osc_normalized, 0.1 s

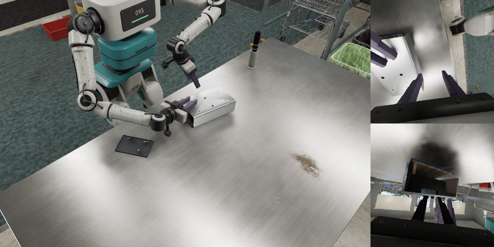R 461 -1 847, -11 97 -23, -99 -11 -1, 29. L 384 109 862, 10 40 -91, -95 31 3, 64. Base. Camera 1125 -832 1745, -46 54 -70, 76 65 1

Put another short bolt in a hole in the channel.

[0.000, 0.000, 0.000, 0.000, 0.000, 0.000, 0.66, 0.000, 0.000, 0.000, 0.000, 0.000, 0.000, 0.00, 0.000, 0.000, 0.000]
